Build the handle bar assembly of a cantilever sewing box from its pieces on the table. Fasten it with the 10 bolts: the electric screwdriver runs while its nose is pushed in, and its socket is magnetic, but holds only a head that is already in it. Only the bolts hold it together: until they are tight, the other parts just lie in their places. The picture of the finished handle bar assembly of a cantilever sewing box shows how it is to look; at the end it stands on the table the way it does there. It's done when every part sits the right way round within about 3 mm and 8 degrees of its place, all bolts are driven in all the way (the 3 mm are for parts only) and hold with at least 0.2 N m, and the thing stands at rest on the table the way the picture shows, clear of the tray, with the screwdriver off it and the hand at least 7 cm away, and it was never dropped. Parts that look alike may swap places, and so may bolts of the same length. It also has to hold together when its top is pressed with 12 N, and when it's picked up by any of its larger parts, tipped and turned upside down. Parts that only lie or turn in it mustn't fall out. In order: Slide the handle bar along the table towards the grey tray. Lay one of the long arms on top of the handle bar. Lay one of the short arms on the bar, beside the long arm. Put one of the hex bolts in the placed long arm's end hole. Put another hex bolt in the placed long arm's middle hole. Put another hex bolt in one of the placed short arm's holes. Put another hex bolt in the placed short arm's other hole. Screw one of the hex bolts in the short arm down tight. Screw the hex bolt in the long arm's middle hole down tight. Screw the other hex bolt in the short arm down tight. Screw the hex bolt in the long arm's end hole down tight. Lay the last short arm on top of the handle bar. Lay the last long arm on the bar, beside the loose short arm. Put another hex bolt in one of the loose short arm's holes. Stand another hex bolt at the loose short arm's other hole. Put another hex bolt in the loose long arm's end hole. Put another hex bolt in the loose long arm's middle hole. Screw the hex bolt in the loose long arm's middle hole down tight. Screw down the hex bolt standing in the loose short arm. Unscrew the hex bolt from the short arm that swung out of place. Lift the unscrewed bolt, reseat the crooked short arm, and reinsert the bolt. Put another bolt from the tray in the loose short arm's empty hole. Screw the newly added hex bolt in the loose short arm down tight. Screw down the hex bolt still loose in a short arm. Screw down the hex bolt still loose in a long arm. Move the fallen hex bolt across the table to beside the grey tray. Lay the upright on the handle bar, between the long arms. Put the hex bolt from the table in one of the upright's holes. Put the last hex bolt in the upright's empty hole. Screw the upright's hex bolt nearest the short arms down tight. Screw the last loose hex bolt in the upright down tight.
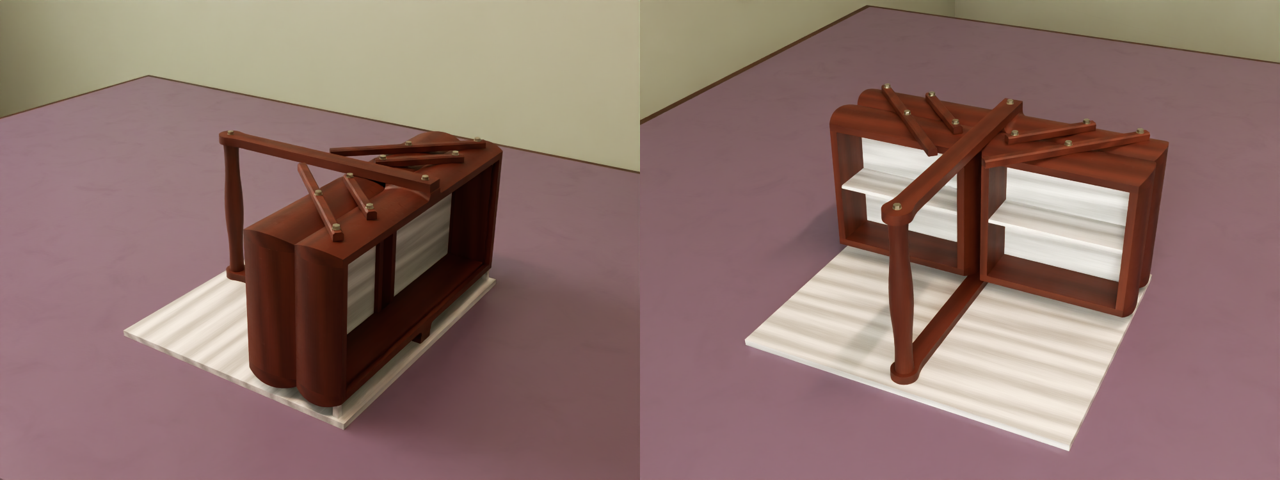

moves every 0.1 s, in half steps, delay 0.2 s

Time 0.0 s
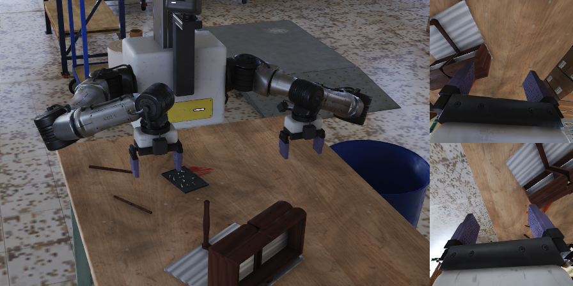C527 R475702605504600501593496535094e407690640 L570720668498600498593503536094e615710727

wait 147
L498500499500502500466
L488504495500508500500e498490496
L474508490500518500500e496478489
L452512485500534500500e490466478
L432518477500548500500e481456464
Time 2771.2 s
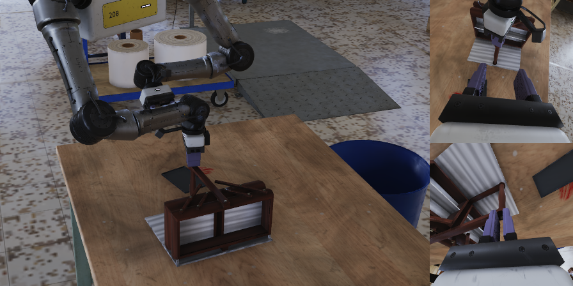C527 R492748697499600504460496592010e430686643 L470724727545551427415500447054e525693794

R500498500500384500500
R502500501500384500500
R502500501500384500500
R500500500500384500500
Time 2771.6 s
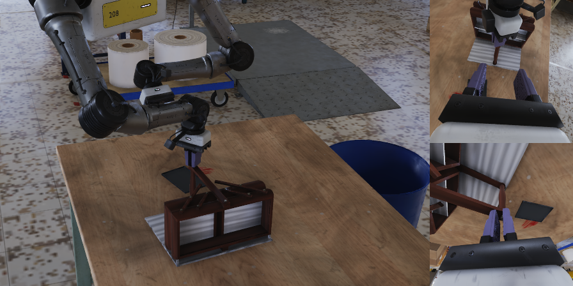C527 R491748696497600502402497517010e439677638 L470724726546551427415500447054e525693794

R500498500500384500500
R500498500499386502500
R500500500499384502500e545450494
R500500500500384500500
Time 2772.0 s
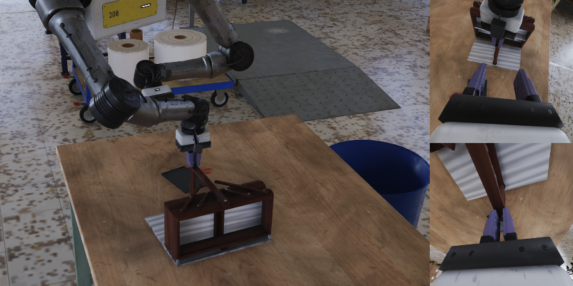C527 R490748695497600498423496436010e447667635 L470724727546551427415500447054e525693794

R500498500500386500500
R500498500502384501500
R500500500502384501500
R500500500500384500500
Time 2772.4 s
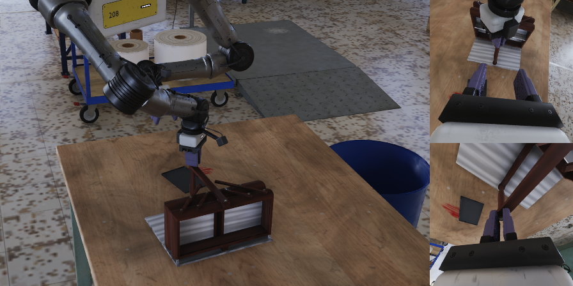C527 R491747694499600496489496401010e456657635 L470724727545551427415500447054e525693794

R500500500500384500490
R500500500500386500500
R500500500500398500500
R500500500500442500500
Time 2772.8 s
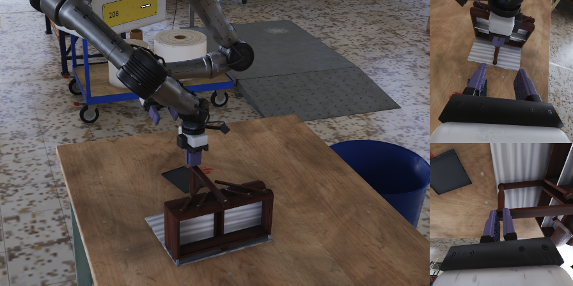C527 R493748693503600497575496434007e464648638 L470724727546551427415500447054e525693794

R501500498500482500500
hold
hold
hold
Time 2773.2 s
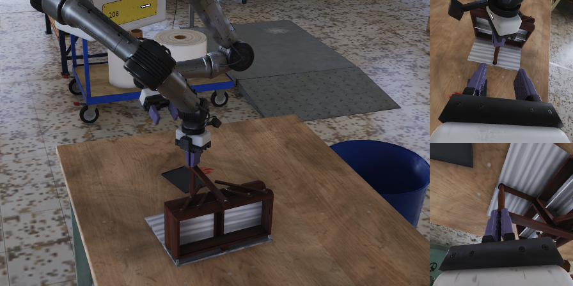C527 R493748694503600498585496448006e467645640 L470724727545551427415500447054e525693794

hold
hold
hold
hold
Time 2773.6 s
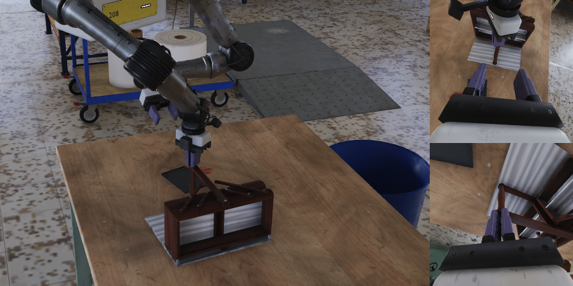C527 R493748694503600498585496448006e467645640 L470724727545551427415500447054e525693794

hold
hold
R501500498500530500500
R500500500500576500500
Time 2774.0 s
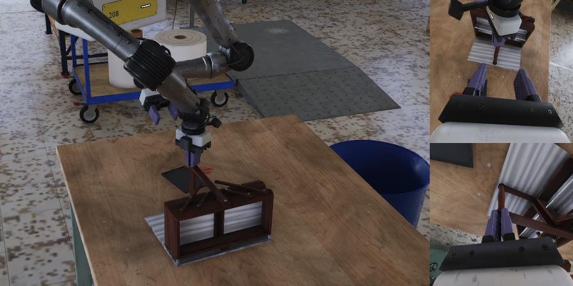C527 R493748694503600498584496445006e467645640 L470724727545551427415500447054e525693794

R500500500500606500500
R500500500500616500500e467538487
R500500500500616500500
R501500498500616500500
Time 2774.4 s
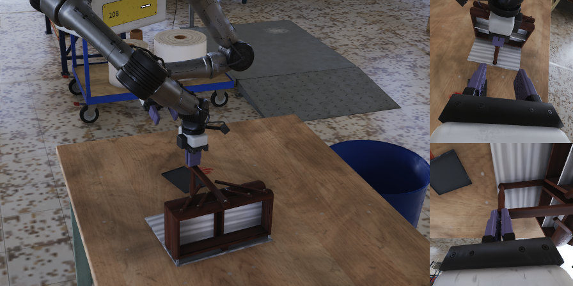C527 R492748693501600497531497405006e460652636 L470724727545552427415500447054e525693794

R501500498500616500500
R501500498498616499500
R501500498498616499500
R501500498500616500500
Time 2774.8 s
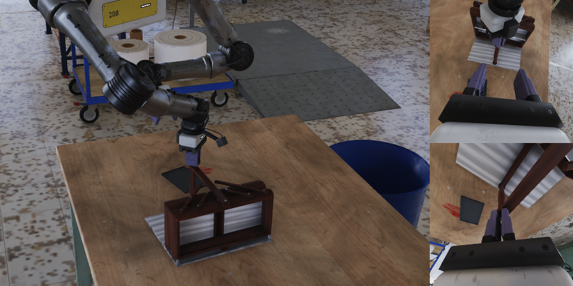C527 R490748694498600497447497415006e452662635 L470724727545552427415500447054e525693794

R501500498500616500500
R503500500500616500500
R503500500500616500500e465542512
R504500498500616500500
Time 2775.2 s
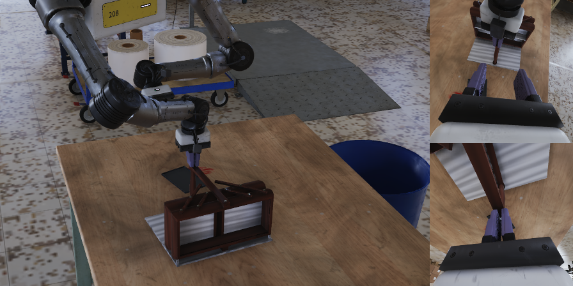C527 R490748696496600501400496497006e442672636 L470724727545552427415500447054e525693794

R504500498498616499500
R504500498498616499500
R503500497498616499500
R501500498500616500500e465538528
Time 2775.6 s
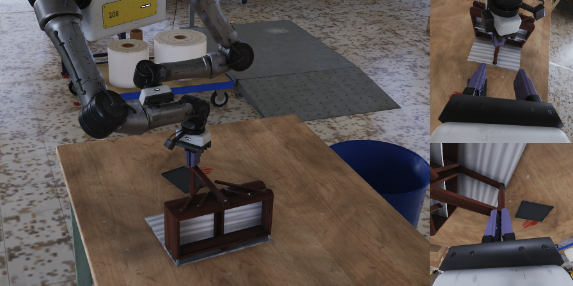C527 R492748697497600503426496567006e434682640 L470724727545552427415500447054e525693794

R501500498500616500500
R503500500498616499500
R503500500498616499500
R503500497500616497500
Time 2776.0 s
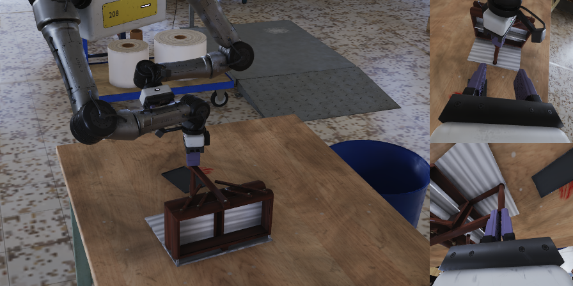C527 R493748697501600504515496599006e427691648 L470724727545552427415500447054e525693794

R503500497501616498500e467536546
R503500497500616500500
R503500497498616499500
R501500498498616499500e471528563
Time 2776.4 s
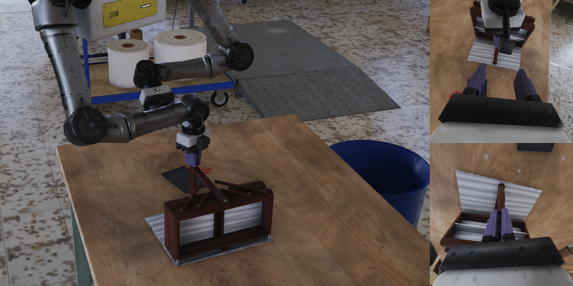C527 R494748695503600502586496551006e419699659 L470724727545552427415500447054e525694794

R503500497498616499500
R503500497498614499515
R500500497498554499504
R501500496498462499500e509492468
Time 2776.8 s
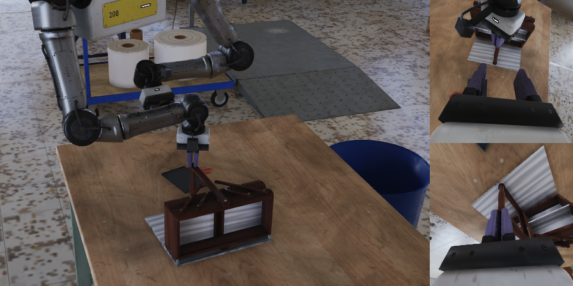C527 R493748694504600499597496478006e413705674 L470724727546552427415500447054e525693794

R503500497498402499500
R503500497500382500500
R500500503500380500500e528468432
R499500502500382500500
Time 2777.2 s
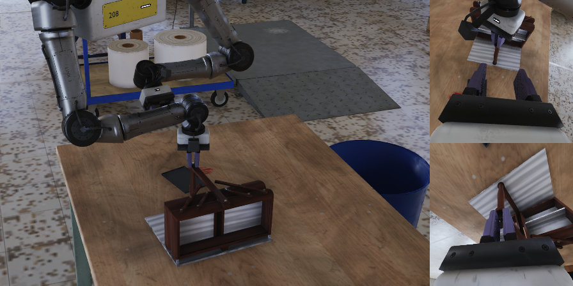C527 R494748694504600501595496530010e417702664 L470724726545551427415500447054e525694794

R498500499500382500500
R500500500502384501500
R500498503502384501500e539458449
R500498500500384500500
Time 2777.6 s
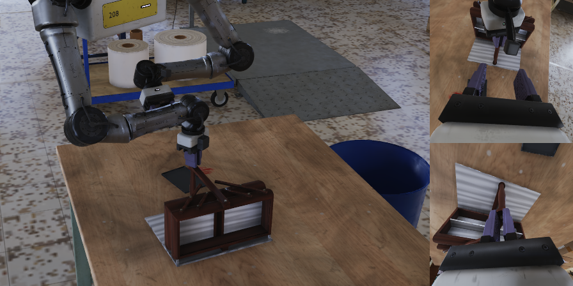C527 R494748696502600504527496596010e423694652 L470724727545551427415500447054e525693794

R500500497500384500500
R500500500502384501500
R500500500500384500500
R502498501500384500500
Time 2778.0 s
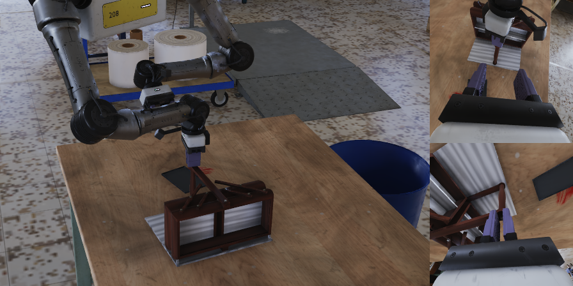C527 R492748697499600504443496582010e431685642 L470724727545551427415500447054e525693794

R500498500500384500500e544452475
R500500500500382500500
R500500500500382500500
R500500503500384500500
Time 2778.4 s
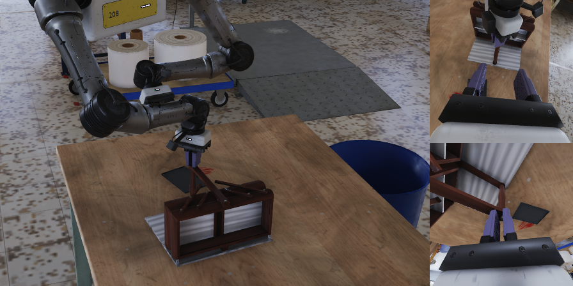C527 R491748696497600501402497519010e440675637 L470724726546551427415500447054e525693794

R500498503500384500500
R500498500499384502500
R500500500499384502500
R500500500502384501500e543452500
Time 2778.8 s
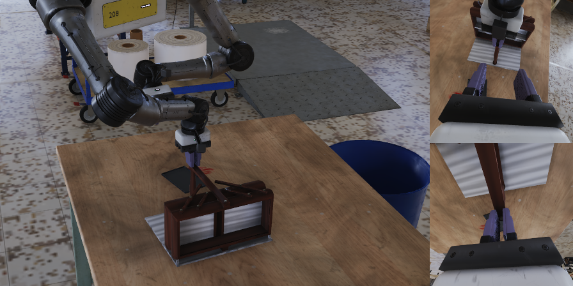C527 R490748695497600497430496429010e449666635 L470724726546551427415500447054e525693794

R500500500502384501500
R501498498500384500500
R500498500500384500500
R500500500500384500490
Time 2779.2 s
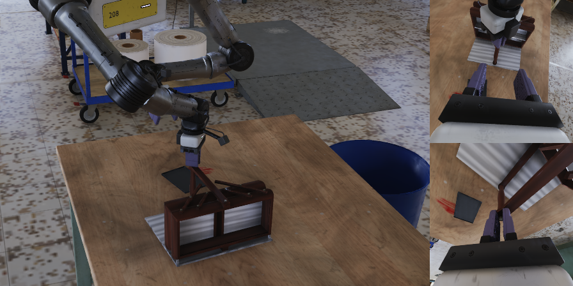C527 R491748694500600496499496400010e458656636 L470724726546551427415500447054e525693794

R500500500500384500500
R500500500500384500500
R500500500500414500500
R501500498500460500500
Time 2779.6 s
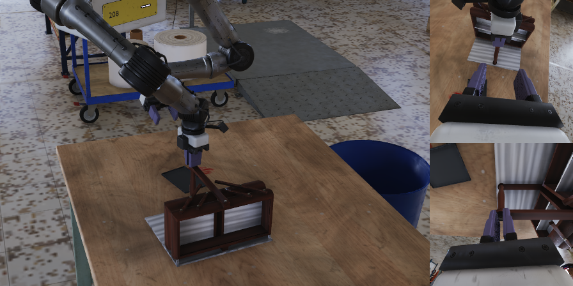C527 R493748693503600497581496442007e466647639 L470724727546551427415500447054e525693794

hold
hold
hold
hold
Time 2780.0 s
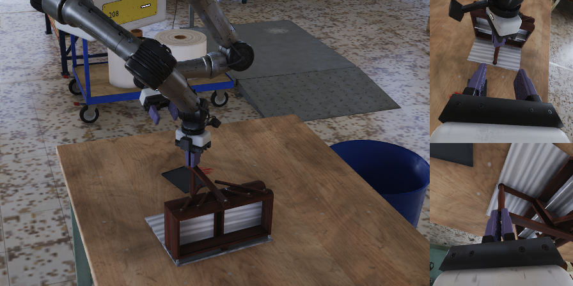C527 R493748694503600498586496450006e467645640 L470724727545551427415500447054e525693794

hold
hold
hold
hold
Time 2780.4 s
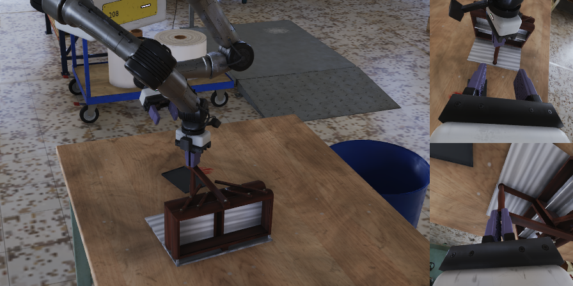C527 R493748694503600498586496449006e467645640 L470724727545551427415500447054e525693794

hold
R500498500500522500500
R500498500500568500500
R500498500500604500500
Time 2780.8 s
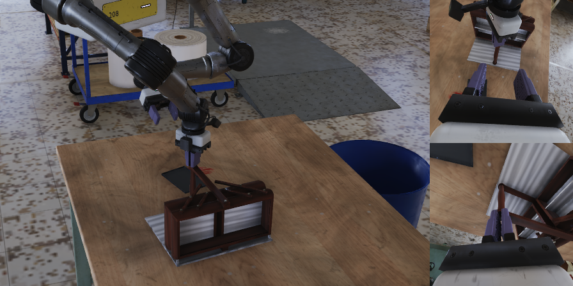C527 R493748693503600497579496438006e467645640 L470724727546551427415500447054e525693794

R500498500500614500500e466538484
R501500498500616500500
R501500498500618500500
R501498498500618500500
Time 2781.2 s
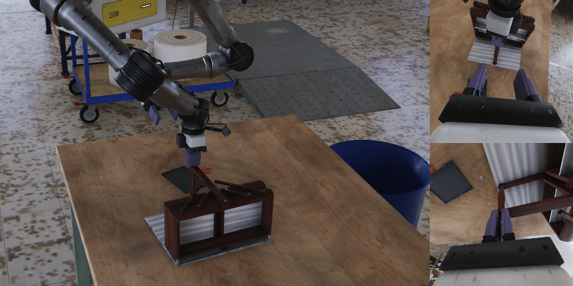C527 R491748693500600497516497401006e459654636 L470724727545552427415500447054e525693794

R501498498500616500500
R501500498500616500500
R501500498500618500500
R501500498500618500500
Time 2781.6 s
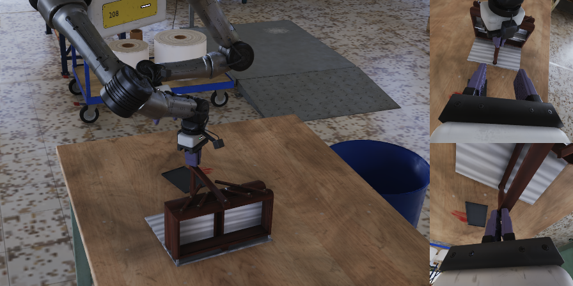C527 R490748695497600498426497433006e450664635 L470724727545552427415500447054e525693794

R501500498500616500500e465542509
R501500498500616500500
R501500498500618500500
R501500498500618500500
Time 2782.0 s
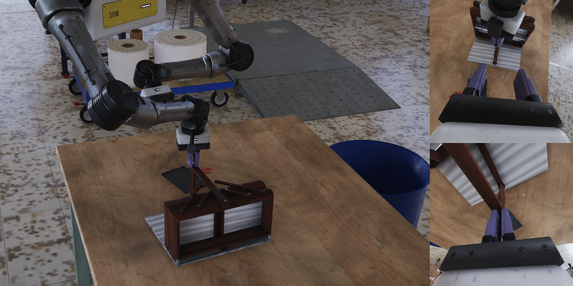C527 R491748696496600502401496515006e441674636 L470724727545552427415500447054e525693794

R501500498500616500500
R503500497500616500500e463540524
R500500497500618500500
R500500497498618499500
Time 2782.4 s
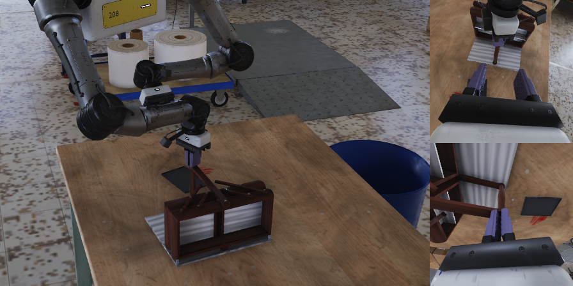C527 R492748697498600504449496586006e433683641 L470724727545552427415500447054e525693794

R500500497498616499500
R500500497498616499500e467536538
R501500498500618500500
R501500498500618500500
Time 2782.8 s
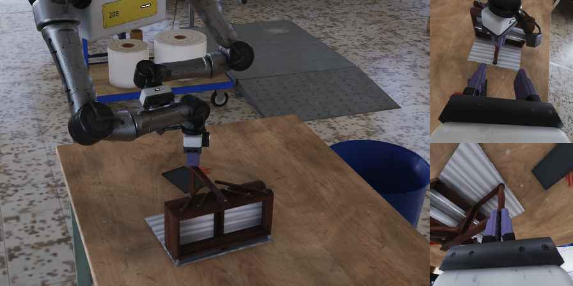C527 R494748696502600504534496594006e425692649 L470724727546552427415500447054e525693794

R501500498498616499500
R501498498498616499500e469532556
R501500498498616499500
R501500498498616499500
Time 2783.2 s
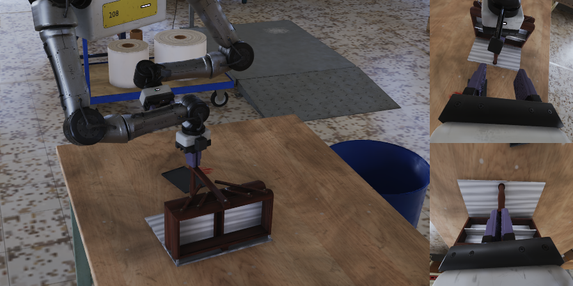C527 R494748695504600501594496534006e418700661 L470724727545552427415500447054e525693794

R501500498498616499500e477524568
R501500498500574500515
R503498497500482500504
R503498497498410499500
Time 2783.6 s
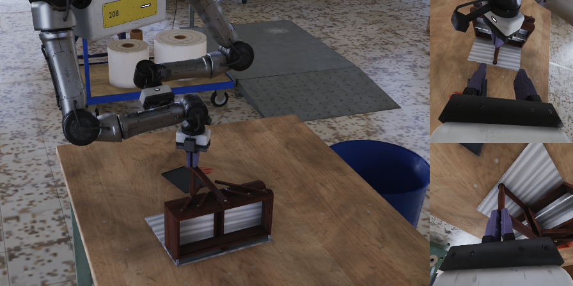C527 R493748694503600499596497472006e413705674 L470724727545552427415500447054e525693794

R503498497498384499500e525472426
R501498498500380500500
R499500502502380501500
R497500503502382501500e532464440
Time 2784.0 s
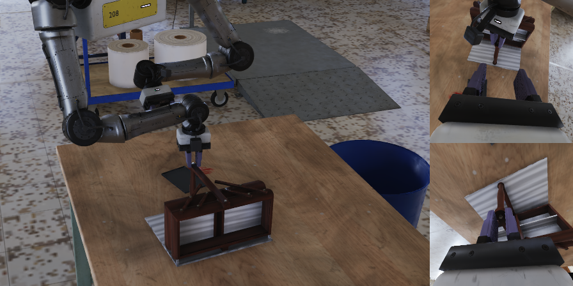C527 R494748694504600501590496544010e418700661 L470724726546551427415500447054e525693794

R500500500500384500500
R500500497500384500500
R499500502502382501500
R499500502502382501500e538458456
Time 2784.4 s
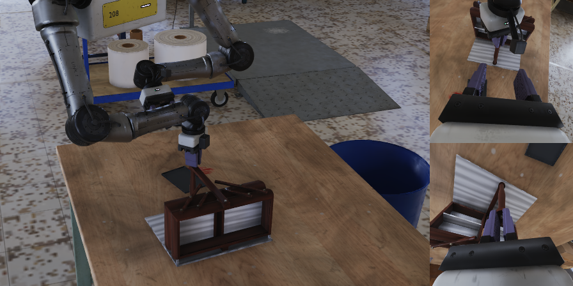C527 R493748696502600503512496599010e425692649 L470724727546551427415500447054e525693794

R500500500500384500500
R501500498500384500500
R500500500502384501500
R500500500502384501500
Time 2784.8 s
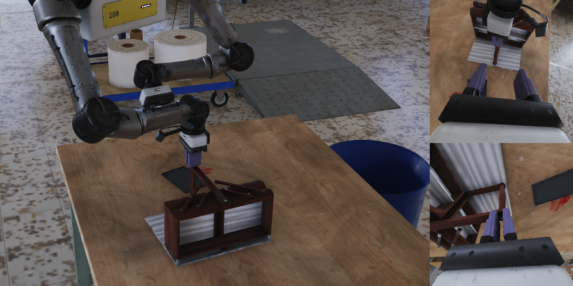C527 R492748697499600503440497580010e433683641 L470724726545551427415500447054e525693794

R500498500500384500500e543452479
R500498500500384500500
R500500500500384500500
R499500502500382500500
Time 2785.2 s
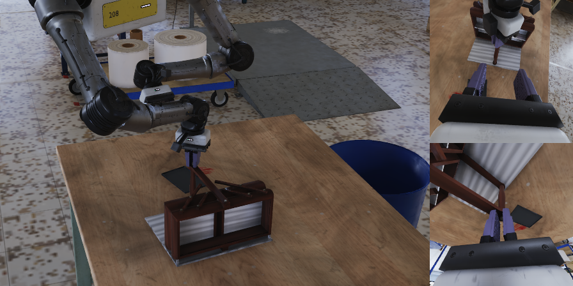C527 R491748696497600501400497494010e442673636 L470724726546551427415500447054e525693794

R500498500500382500500
R500498500500384500500
R500500500500384500500
R500500500500384500500e547450504
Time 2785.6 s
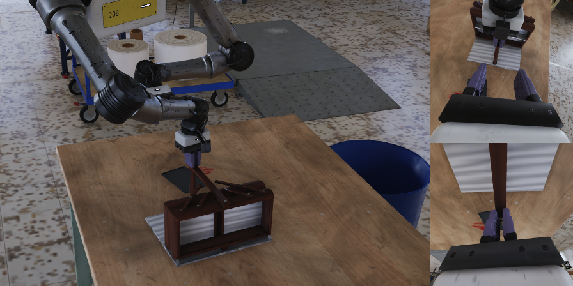C527 R490748694498600497442497419010e450664635 L470724726546551427415500447054e525693794

R502500501500384500500
R503498500499382502500
R500500500499384502500
R500500500502384501490
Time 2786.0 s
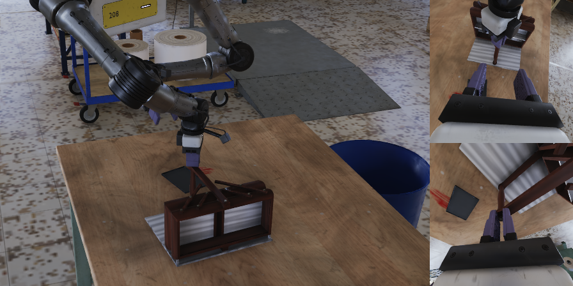C527 R492748693501600496526496403010e460653636 L470724727546551427415500447054e525694794

R500500500502384501500
R500498500500406500500
R500500500500452500500
R500500500500486500500
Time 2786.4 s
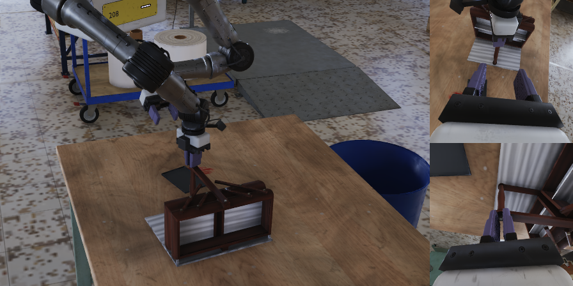C527 R493748694503600498582496443007e467645640 L470724726546551427415500447054e525694794

hold
hold
hold
hold
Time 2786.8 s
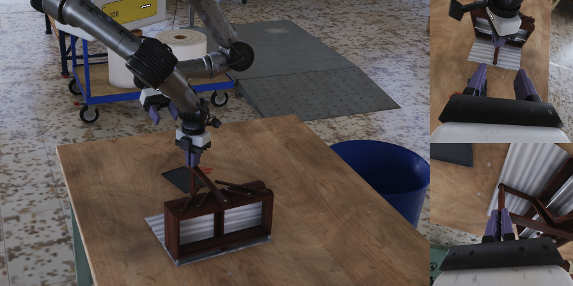C527 R493748694503600498585496448006e468644641 L470724727546551427415500447054e525694794

hold
hold
hold
hold
